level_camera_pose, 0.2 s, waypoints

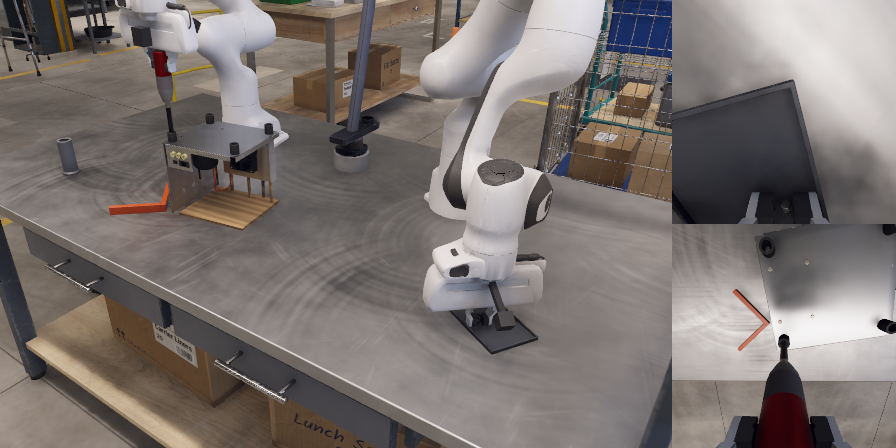R -366 290 1234, 0 100 0, 81 1 -58, 34. L 249 633 810, 0 100 0, -99 0 -13, 12. Camera 1408, 0 48 88, 100 0 0
R408573558500600500581501442034 L562658452500600500401500487012

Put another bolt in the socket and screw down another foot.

R408573558500600500581501442000 L562658452500600499401500488012
